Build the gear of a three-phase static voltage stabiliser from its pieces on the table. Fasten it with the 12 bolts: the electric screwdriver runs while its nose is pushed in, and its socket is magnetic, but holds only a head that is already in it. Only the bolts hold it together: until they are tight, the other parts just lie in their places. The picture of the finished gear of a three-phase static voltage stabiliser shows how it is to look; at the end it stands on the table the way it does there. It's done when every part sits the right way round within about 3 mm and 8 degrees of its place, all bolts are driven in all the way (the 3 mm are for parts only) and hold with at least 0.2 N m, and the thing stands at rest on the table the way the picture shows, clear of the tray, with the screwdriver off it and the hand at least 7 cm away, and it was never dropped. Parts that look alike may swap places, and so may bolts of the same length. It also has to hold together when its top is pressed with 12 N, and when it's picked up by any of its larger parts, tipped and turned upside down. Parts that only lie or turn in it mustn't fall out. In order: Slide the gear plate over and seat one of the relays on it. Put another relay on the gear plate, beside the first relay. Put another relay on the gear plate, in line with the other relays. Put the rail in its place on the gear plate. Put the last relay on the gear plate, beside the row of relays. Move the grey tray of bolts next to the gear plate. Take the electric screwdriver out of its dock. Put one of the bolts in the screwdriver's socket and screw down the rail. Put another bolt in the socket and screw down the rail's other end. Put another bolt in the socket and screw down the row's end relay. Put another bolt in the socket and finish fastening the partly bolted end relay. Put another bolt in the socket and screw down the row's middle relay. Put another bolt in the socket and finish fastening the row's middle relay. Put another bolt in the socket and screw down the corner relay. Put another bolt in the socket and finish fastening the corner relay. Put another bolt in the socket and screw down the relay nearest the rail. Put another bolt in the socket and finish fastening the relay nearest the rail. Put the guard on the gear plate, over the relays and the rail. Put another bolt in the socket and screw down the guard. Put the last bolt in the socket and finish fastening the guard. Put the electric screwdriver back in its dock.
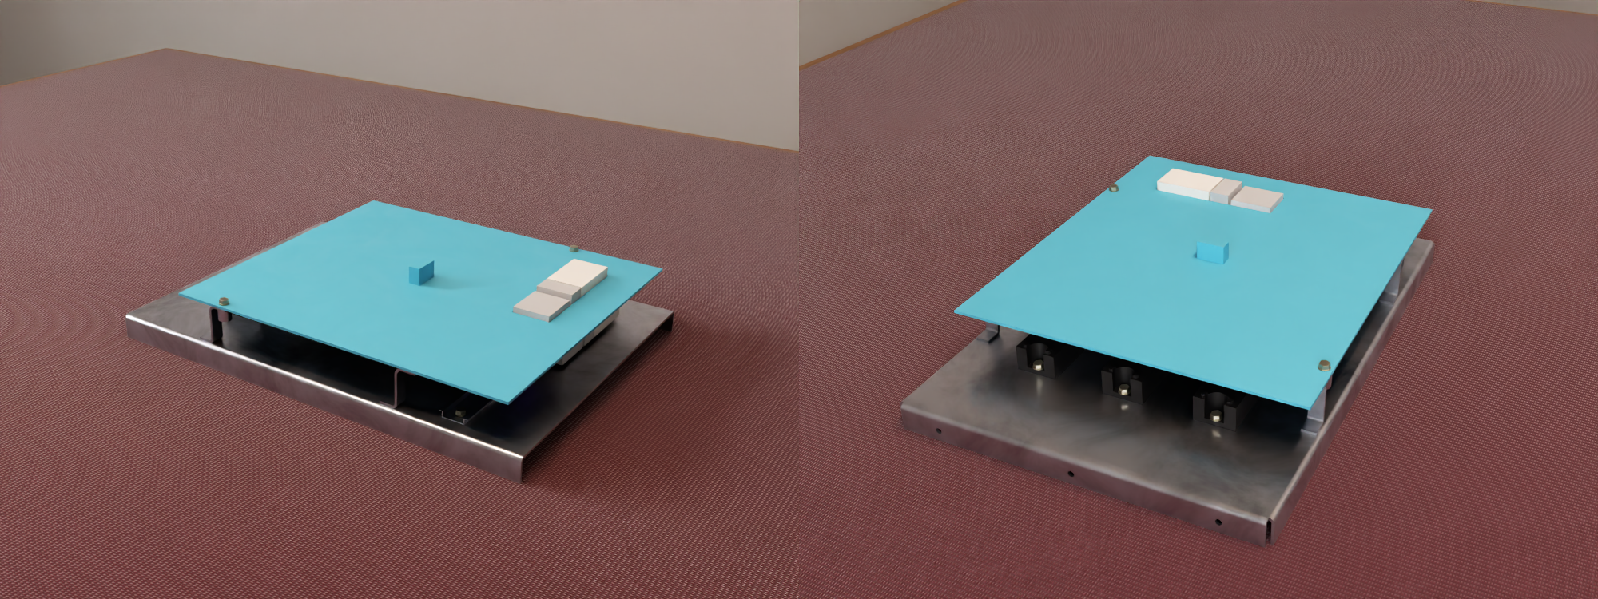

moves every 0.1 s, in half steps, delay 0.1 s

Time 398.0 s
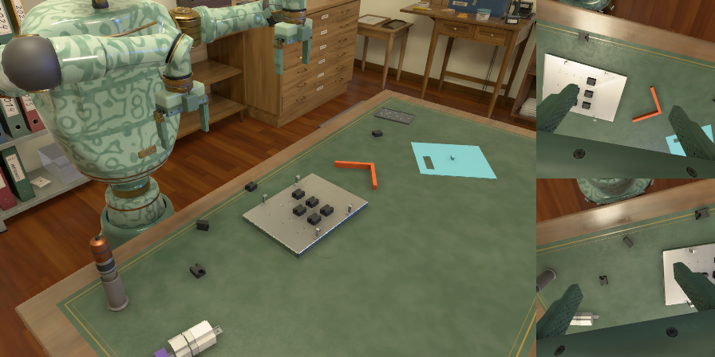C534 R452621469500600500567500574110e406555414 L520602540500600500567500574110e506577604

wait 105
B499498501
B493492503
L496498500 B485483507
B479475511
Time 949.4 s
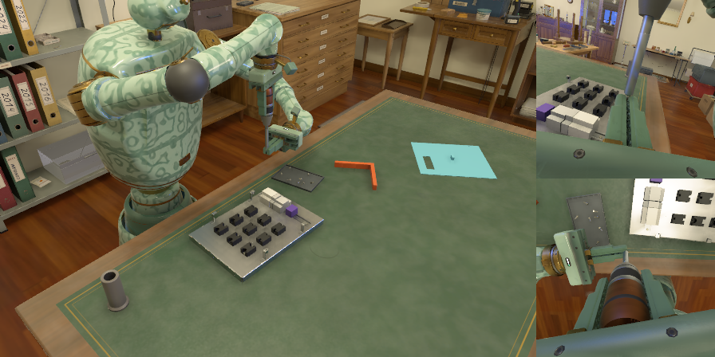C534 R501625516501600500455500411038e459579457 L500658515447505415415500553002e508642630

R500500500500520500500 L502498504519500489500
R500500500500552500500
R500500500500574500500
R498500500500580500500 L498498500498500500500
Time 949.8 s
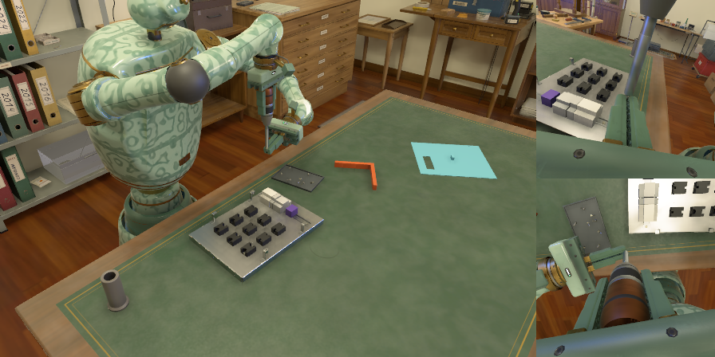C534 R501625516500600500433500426038e460581457 L501658516448519417415499553002e510638631

R498500500498580500500
R498498500498578500500
R498498500500576498500e506520500
R500500500500576498500
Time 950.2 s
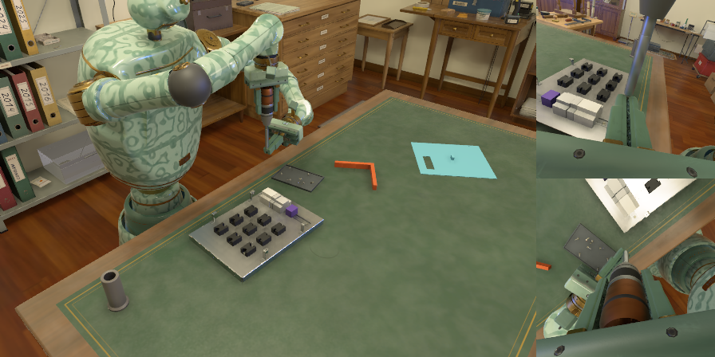C534 R501626516500600499402500478038e461584457 L501658516448518417415500553002e510637630

R500500500500556500500
R500500500500524500500
hold
hold
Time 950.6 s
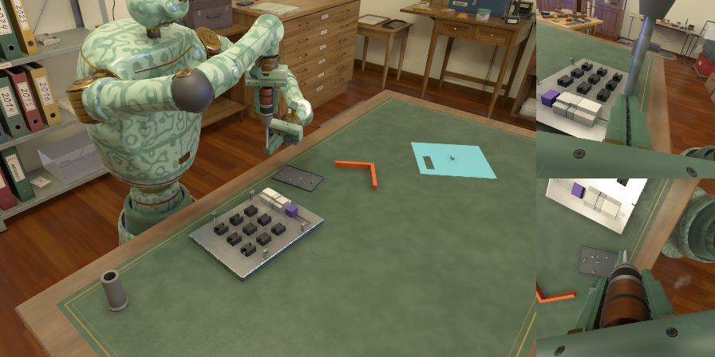C534 R501626516500600500401500511038e461585458 L501658516448518417415500553002e510637630

hold
hold
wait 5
L498496502
R498498502498494498500 L498494502
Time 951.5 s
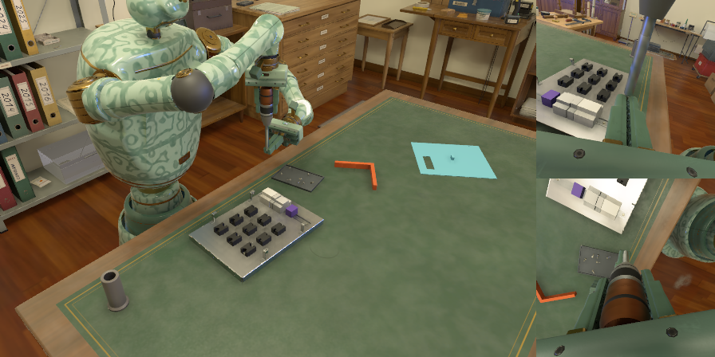C534 R501626516500600500401500510038e461585457 L501658516448518417415500553002e510637630

R500498502498468498500
R500500500500438500500
R500500500500426500500
R498500500500424498500
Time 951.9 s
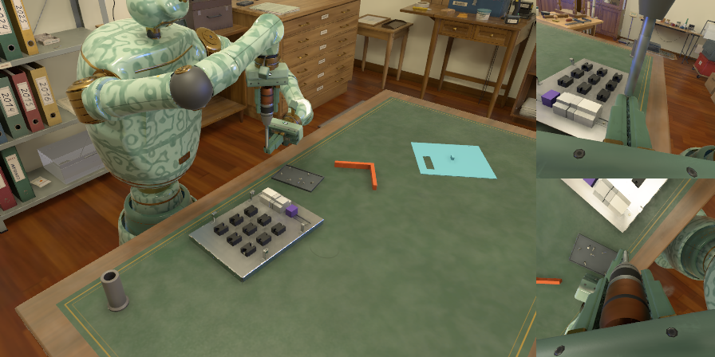C534 R501625516499600500404499471038e461583458 L501658516448519417415500553001e510637631

R498500500500420498500
R498500500500420498500
R498500500498422498500
R500500502498428498500
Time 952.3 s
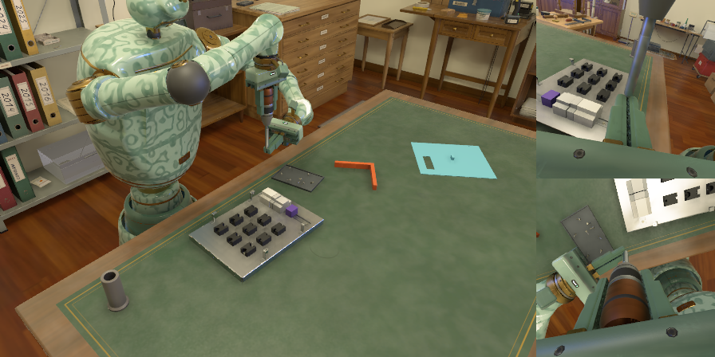C534 R501625516500600500438500421038e459580457 L501658516448519417415500553002e510637631

R500500500500456500500
hold
R498500500500498498500
hold
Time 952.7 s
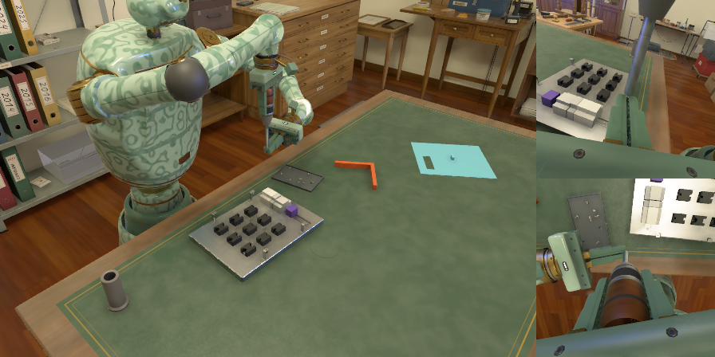C534 R501625516500600500455500411038e459579457 L501658516448519417415500553001e510637631

hold
hold
hold
hold
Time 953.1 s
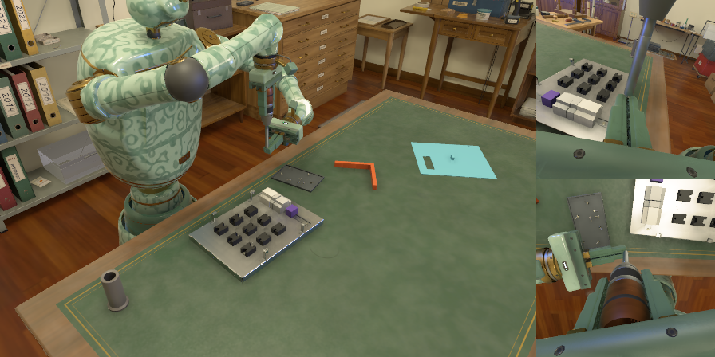C534 R501625516501600500455500411038e459579457 L501658516448519417415500553001e510637631

hold
hold
hold
hold
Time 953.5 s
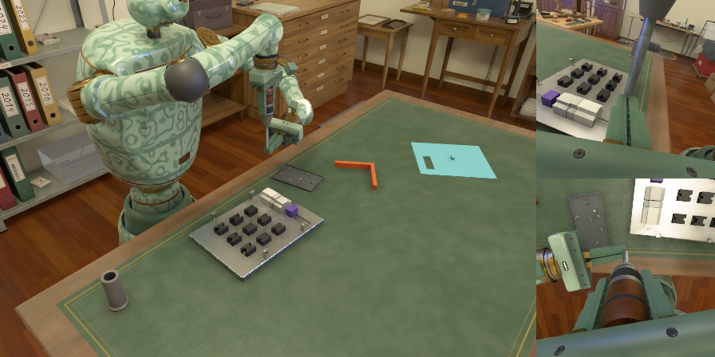C534 R501625516501600500455500411038e459579457 L501658516448519417415500553001e510637631

R500496502
R500494502
hold
hold
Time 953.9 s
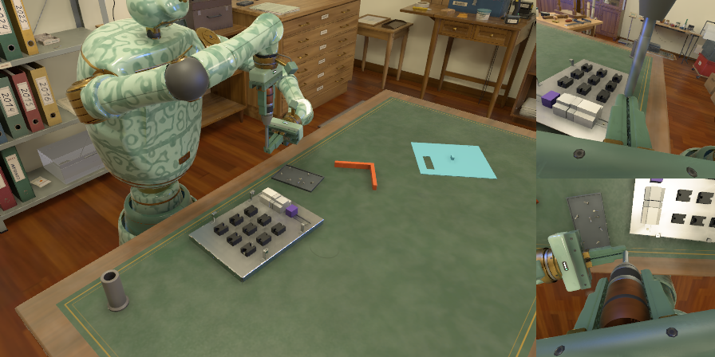C534 R501625516500600500455500411038e459579458 L501657516448518417415500553001e510637631

hold
hold
hold
hold
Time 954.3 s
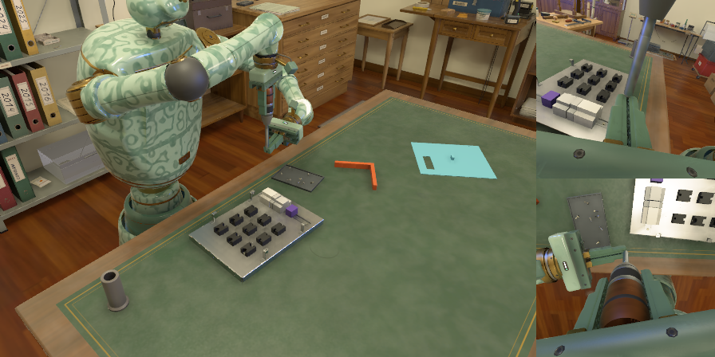C534 R501625516501600500455500411038e459579458 L501658516448518417415500553001e510637631

R498494500
hold
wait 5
R500496500
hold
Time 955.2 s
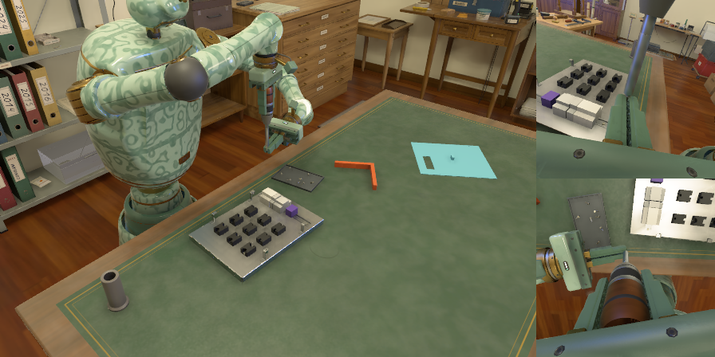C534 R501625516501600500455500411038e459578458 L501658516448518417415500553002e510637631

hold
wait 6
R498494500
hold
hold
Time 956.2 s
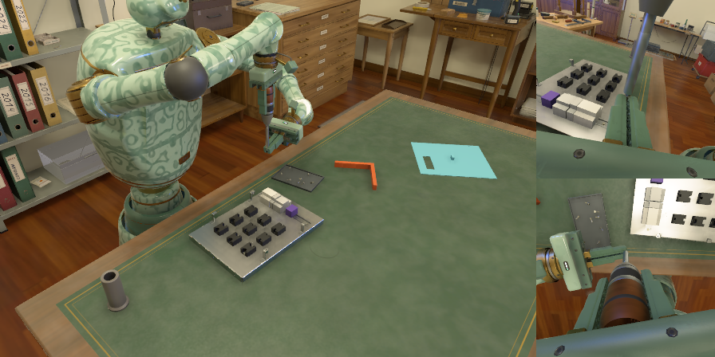C534 R501624516501600500455500411038e459578458 L501658516448518417415500553002e510637631

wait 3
R498498502 L500502500
R498504502 L500508500
R498506500 L498514500
L498518500
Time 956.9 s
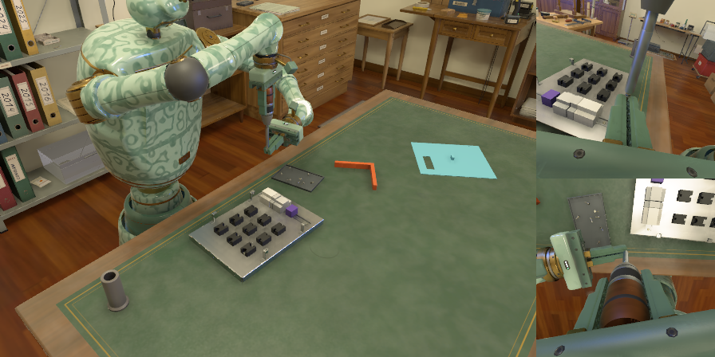C534 R501626516501600500455500411038e459579457 L501659516448518417415500553002e509638630

L498522500
L498524500
L498522500
L498518500
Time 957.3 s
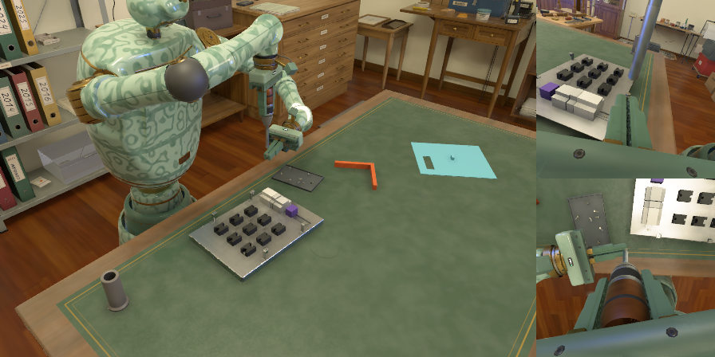C534 R501626516501600500455500411038e459579457 L501665516448518417415500553002e508640629

L498510500
hold
hold
hold
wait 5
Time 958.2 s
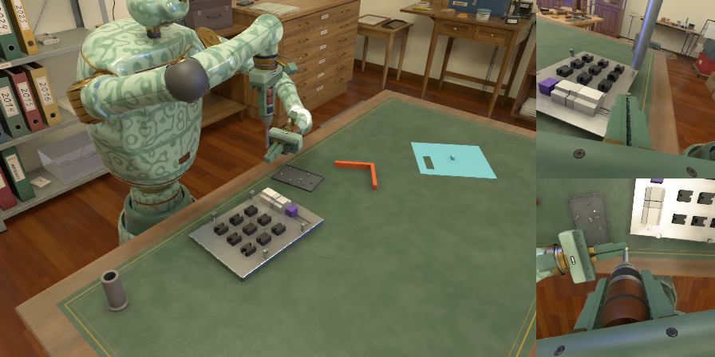C534 R501626516501600500455500411038e459579457 L501666516448518417415500553002e508641629

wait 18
L500490500494500504500
L502480500485500509500
L498474500477500514500
L494470500473500516500
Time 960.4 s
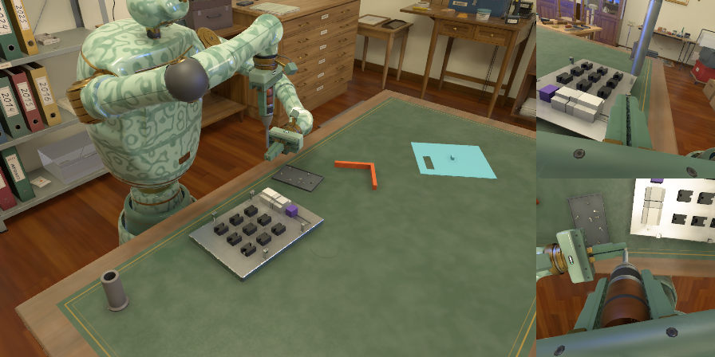C534 R501626516501600500455500411038e459579457 L501663516447506415415500553002e506645629

L496474500479500512500
L498482498487500509500
L498486498494500505500
L498488500
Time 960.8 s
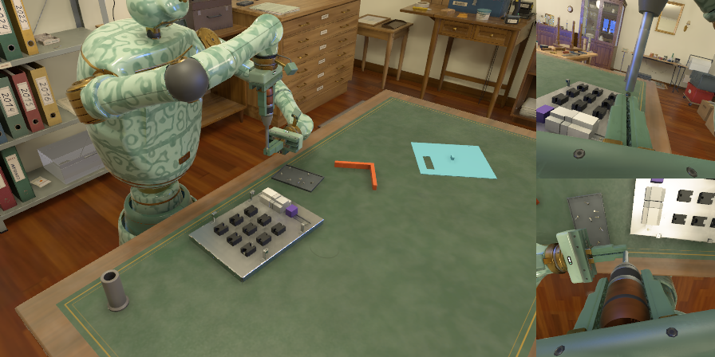C534 R501626516501600500455500411038e459579457 L501658515447493415415499553002e504648628

L498492500
L498494498
L496496498
L496498498502500498500
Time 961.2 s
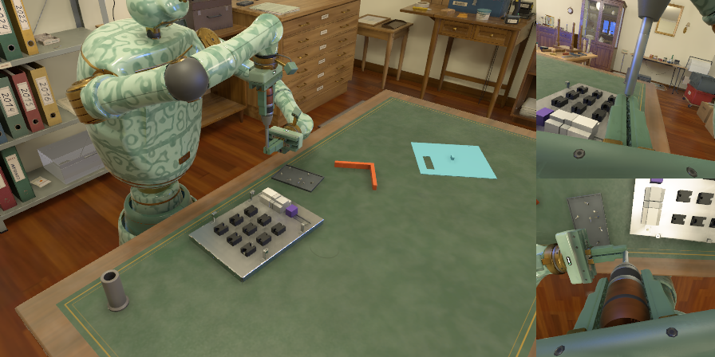C534 R501625516501600499455500411038e459579458 L501657515447493415415499553002e504648628

L496498500511500493500
L498498502519500487500
L500498504525500484500
L502498504525502484500
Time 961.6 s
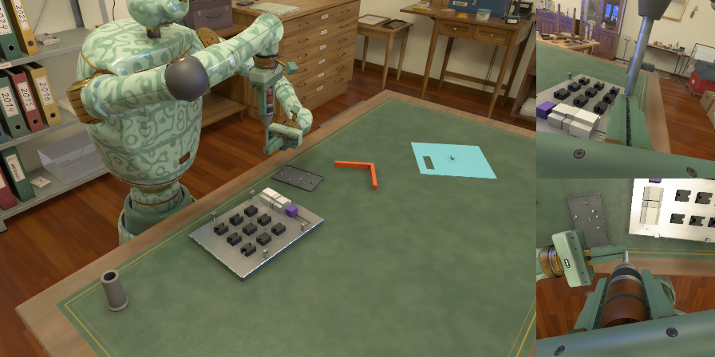C534 R501625516500600499455499411038e459579458 L500658515448509415415500553002e507641630

R500500502500524498500 L502498504517502489500
R500500500500556498500 L500498502506500496500
R498500500500574498500e506520498
R498498500500580498500
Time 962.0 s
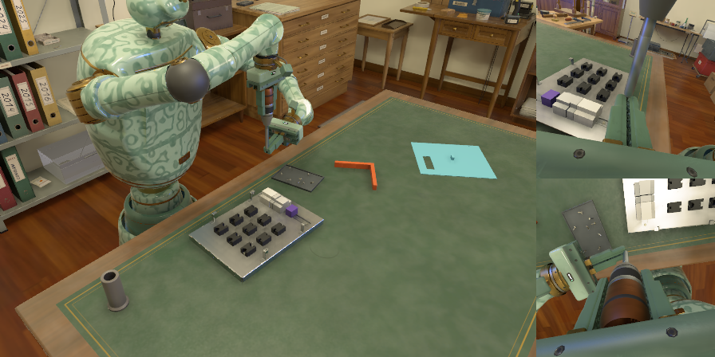C534 R501625516500600499427500432038e460581457 L501658516448519417415500553002e509637630

R498500500500580500500 L498496500
R500500500500578500500
R500498500500576500500
R500498500500574500500
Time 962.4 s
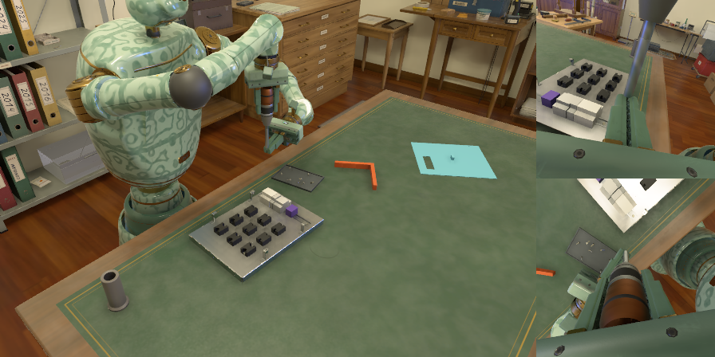C534 R501626516500600499401500486038e461584458 L501658516448519417415500553002e509637630

R498498500500552498500
R498498500500522498500
hold
hold
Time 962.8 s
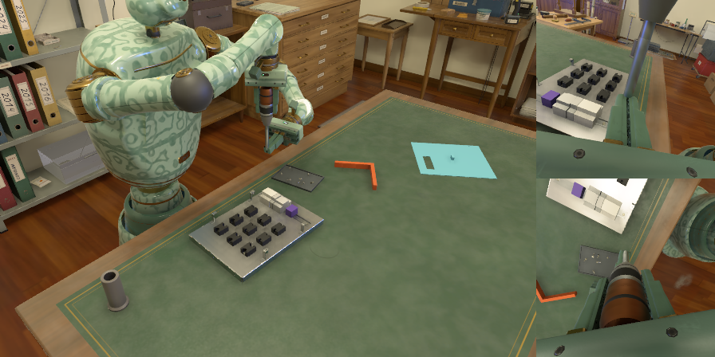C534 R501626516500600500401500511038e461585457 L501658516448519417415500553001e509637630

hold
hold
hold
hold
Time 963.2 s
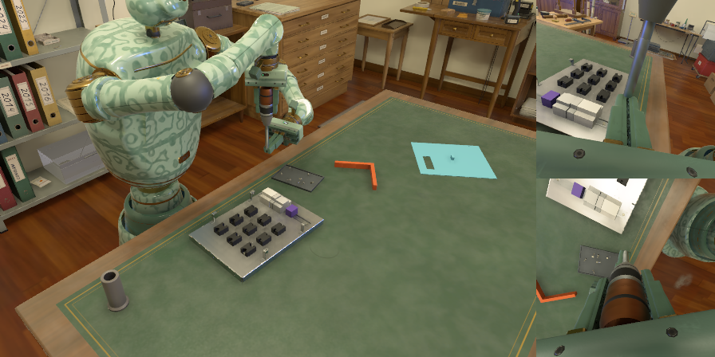C534 R501626516500600500401500510038e461585457 L501658516448519417415500553001e509637630

hold
hold
hold
R500496502
